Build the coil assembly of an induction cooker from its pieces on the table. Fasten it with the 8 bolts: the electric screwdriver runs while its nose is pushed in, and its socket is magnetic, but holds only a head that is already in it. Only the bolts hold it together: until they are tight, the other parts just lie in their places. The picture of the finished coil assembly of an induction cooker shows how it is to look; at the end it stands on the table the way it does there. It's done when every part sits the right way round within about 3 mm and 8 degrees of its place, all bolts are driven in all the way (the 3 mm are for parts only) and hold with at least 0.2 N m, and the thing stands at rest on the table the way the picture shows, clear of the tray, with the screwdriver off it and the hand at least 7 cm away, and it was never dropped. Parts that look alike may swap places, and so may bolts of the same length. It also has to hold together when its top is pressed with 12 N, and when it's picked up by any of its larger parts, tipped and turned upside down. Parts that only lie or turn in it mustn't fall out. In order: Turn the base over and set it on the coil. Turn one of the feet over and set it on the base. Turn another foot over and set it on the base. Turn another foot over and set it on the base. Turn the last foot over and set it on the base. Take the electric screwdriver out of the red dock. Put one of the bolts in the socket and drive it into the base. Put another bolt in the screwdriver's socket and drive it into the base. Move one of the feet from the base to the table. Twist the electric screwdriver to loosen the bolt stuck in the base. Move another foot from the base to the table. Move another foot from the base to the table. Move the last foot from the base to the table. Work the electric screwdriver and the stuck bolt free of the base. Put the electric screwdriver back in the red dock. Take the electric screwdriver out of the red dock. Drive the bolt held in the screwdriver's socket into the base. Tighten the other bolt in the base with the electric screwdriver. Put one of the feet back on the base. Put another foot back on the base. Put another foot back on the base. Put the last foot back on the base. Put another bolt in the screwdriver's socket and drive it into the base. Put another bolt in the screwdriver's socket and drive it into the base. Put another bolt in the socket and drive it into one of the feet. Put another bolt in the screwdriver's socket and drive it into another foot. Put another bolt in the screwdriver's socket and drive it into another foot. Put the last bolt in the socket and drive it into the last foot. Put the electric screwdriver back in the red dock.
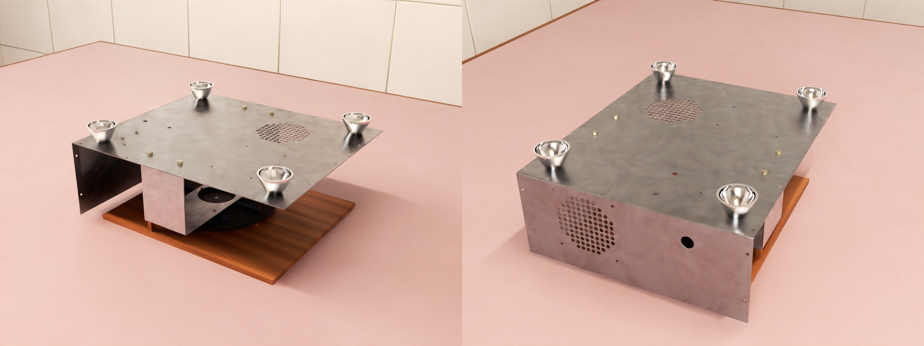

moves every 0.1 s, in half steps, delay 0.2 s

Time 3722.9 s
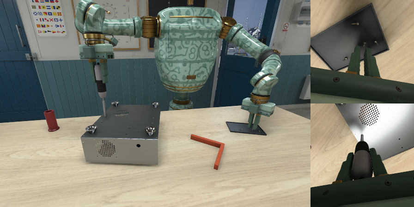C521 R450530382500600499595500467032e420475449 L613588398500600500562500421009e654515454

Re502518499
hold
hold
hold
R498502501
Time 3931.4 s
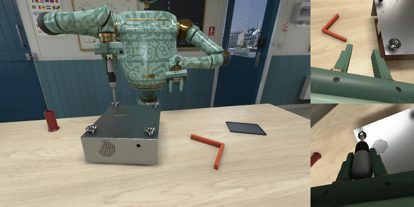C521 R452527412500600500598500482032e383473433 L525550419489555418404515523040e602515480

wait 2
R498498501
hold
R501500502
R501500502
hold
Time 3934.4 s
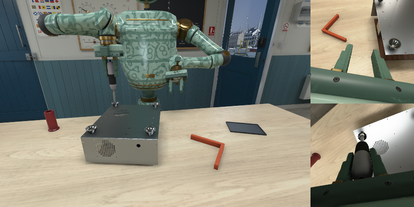C521 R452529412500600500598500482032e383474433 L526550419489555418404515523040e602515480

R501508502
hold
hold
R498506501
R498508501
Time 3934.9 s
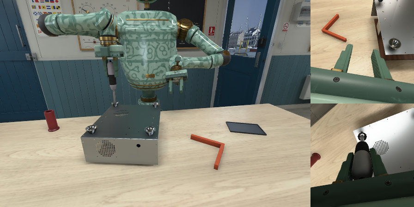C521 R452530412499600500598500482032e383474433 L526550419489555418404515523040e602515480

hold
R500508500
hold
hold
hold
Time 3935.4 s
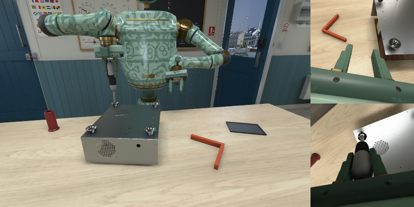C521 R452530412500600500598500482032e383474433 L526550419489555418404515523040e602515480

hold
hold
Re498516501
R500508500
hold
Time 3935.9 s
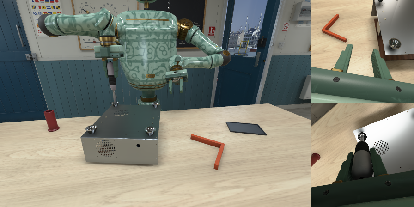C521 R452530412500600500598500482032e383475433 L526550419489555418404515523040e602516480

hold
hold
R500508500
hold
R500508500
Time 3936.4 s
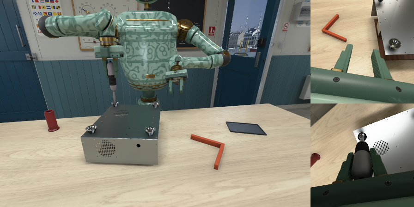C521 R452530412500600500598500482032e383476433 L526550419489555417404515523040e602516480

R500510500
hold
hold
hold
hold
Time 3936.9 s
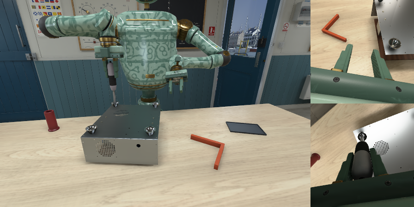C521 R452530412500600500598500482032e383476433 L526550419489555417404515523040e602516480

hold
hold
R498510501
hold
hold
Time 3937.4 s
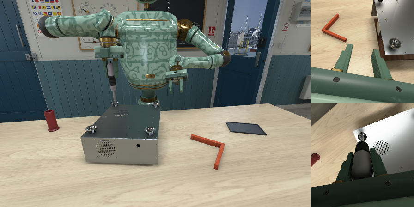C521 R452531412500600500598500482032e383476433 L526550419489555417404515523040e602516480

hold
hold
hold
hold
hold
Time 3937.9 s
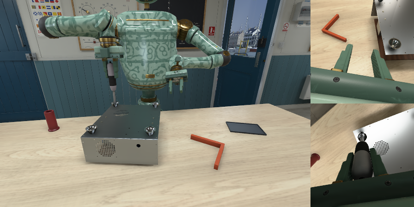C521 R452531412500600500598500482032e383476433 L526550419489555417404515523040e602516480

R500508500
hold
hold
hold
R500510500
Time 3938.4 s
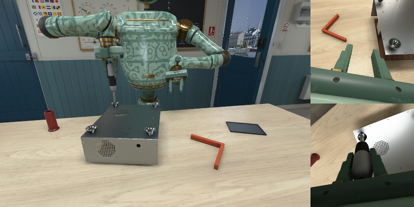C521 R452531412500600500598500482032e383476433 L526550419489555417404515523040e602516480

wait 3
R500508500
R498496501
R498482501
R497466499
R499452498
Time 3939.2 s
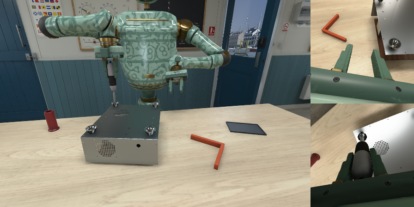C521 R452530412500600500598500482032e383476433 L526550419489555418404515523040e602516480

R501456502
R503470501
R503484501
R501494502
hold
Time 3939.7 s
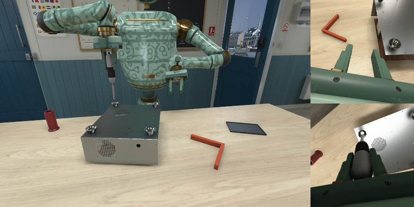C521 R452520412500600500598500482032e383471433 L526550419489555418404515523040e602516480

hold
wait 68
R498502501
R498508501
R499514503
R501518502
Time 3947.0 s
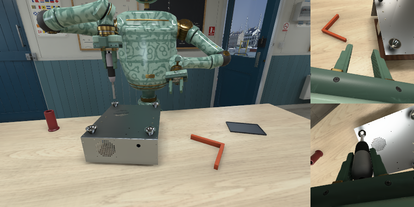C521 R452521412500600500598500482032e383472433 L526550419489555418404515523040e602516480

R501520502
R500516500
R498514501
R499512503
R501508502
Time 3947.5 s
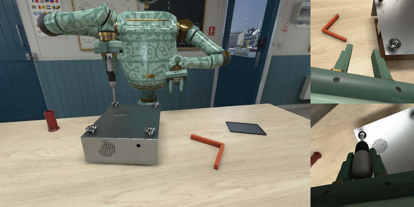C521 R452526412500600500598500482032e383475433 L526550419489555418404515523040e602516480

R501504502
R500504500
R500504500
hold
R501500502
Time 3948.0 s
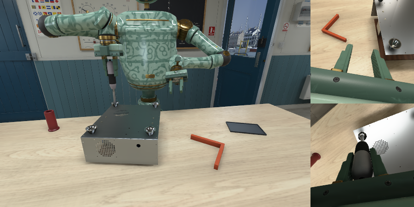C521 R452529412500600500598500482032e383476433 L526550419489555418404515523040e602516480

R498502501
hold
hold
R501500502
hold
